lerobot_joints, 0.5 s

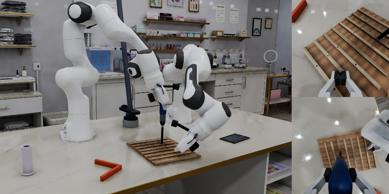R joints 20 -7 19 151 36 22 -63, 428 -69 213, 10 33 -94, 94 -33 -1, 34. L joints 29 59 3 71 42 74 49, 583 -97 52, -56 -45 -69, -63 78 0, 2. Camera 1574 -923 509, -82 54 -17, 55 84 1
{"right_j1.pos": 20.1, "right_j2.pos": -7.2, "right_j3.pos": 19.2, "right_j4.pos": 151.1, "right_j5.pos": 35.8, "right_j6.pos": 22.2, "right_j7.pos": -63.0, "right_grip.pos": 43, "left_j1.pos": 28.8, "left_j2.pos": 59.2, "left_j3.pos": 3.0, "left_j4.pos": 71.4, "left_j5.pos": 41.8, "left_j6.pos": 73.9, "left_j7.pos": 48.8, "left_grip.pos": 2}

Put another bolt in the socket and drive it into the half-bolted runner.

{"right_j1.pos": 20.1, "right_j2.pos": -7.0, "right_j3.pos": 19.3, "right_j4.pos": 151.3, "right_j5.pos": 35.9, "right_j6.pos": 21.7, "right_j7.pos": -63.1, "right_grip.pos": 0, "left_j1.pos": 29.1, "left_j2.pos": 60.3, "left_j3.pos": 3.3, "left_j4.pos": 72.0, "left_j5.pos": 42.2, "left_j6.pos": 72.1, "left_j7.pos": 48.2, "left_grip.pos": 4}
